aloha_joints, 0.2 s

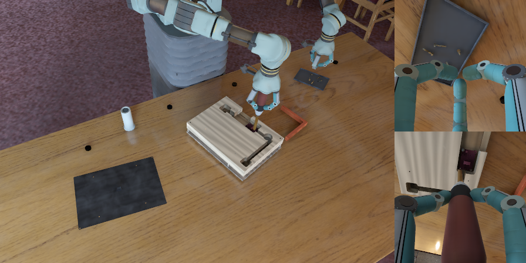R joints 105 -4 -118 44 -88 98 107, 624 8 211, 0 1 -100, 9 100 1, 26, tips 0 -22 144, 22 11 146, -14 9 143. L joints 88 77 -106 98 -118 85 173, 415 498 58, 0 0 -100, -100 6 0, 9, tips 0 12 132, 11 -6 133, -11 -6 132. Torso joints 332. Base. Camera 1208 -554 1002, -56 30 -77, 45 89 1
[1.535, 1.337, -1.850, 1.703, -2.060, 1.491, 3.021, 0.06, 0.000, 0.012, 0.132, 0.011, -0.006, 0.133, -0.011, -0.006, 0.132, 1.827, -0.073, -2.056, 0.764, -1.540, 1.702, 1.874, 0.18, 0.000, -0.022, 0.144, 0.022, 0.011, 0.146, -0.014, 0.009, 0.143, 0.332, 0.000, 0.000, 0.000]

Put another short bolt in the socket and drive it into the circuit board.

[1.535, 1.337, -1.850, 1.704, -2.060, 1.491, 3.022, 0.06, 0.000, 0.012, 0.132, 0.011, -0.006, 0.132, -0.011, -0.007, 0.132, 1.825, -0.073, -2.055, 0.767, -1.541, 1.699, 1.878, 0.08, -0.002, 0.001, 0.132, -0.008, -0.008, 0.125, 0.012, -0.006, 0.124, 0.332, 0.000, 0.000, 0.000]
